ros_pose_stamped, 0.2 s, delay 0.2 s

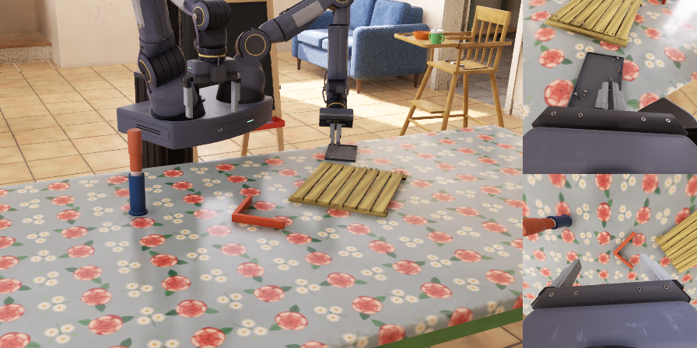R 433 -371 1023, 0 0 -100, 34 94 0, 110. L 385 243 790, 47 -67 -57, -82 -57 0, 6. Base. Camera 1514 -1470 1446, -60 72 -36, 76 65 2
right_pose: {position: {x: 0.4329, y: -0.3710, z: 1.0227}, orientation: {x: 0.173, y: 0.985, z: 0.000, w: 0.001}}
right_gripper: {position: 0.1099}
left_pose: {position: {x: 0.3850, y: 0.2428, z: 0.7902}, orientation: {x: 0.786, y: -0.410, z: 0.410, w: 0.213}}
left_gripper: {position: 0.0062}
base: {forward: 0.0000, left: 0.0000, turn_left: 0.000}

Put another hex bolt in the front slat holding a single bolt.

right_pose: {position: {x: 0.4329, y: -0.3710, z: 1.0227}, orientation: {x: 0.173, y: 0.985, z: 0.001, w: 0.001}}
right_gripper: {position: 0.1100}
left_pose: {position: {x: 0.3855, y: 0.2415, z: 0.7935}, orientation: {x: 0.786, y: -0.413, z: 0.409, w: 0.213}}
left_gripper: {position: 0.0002}
base: {forward: 0.0001, left: 0.0001, turn_left: 0.000}
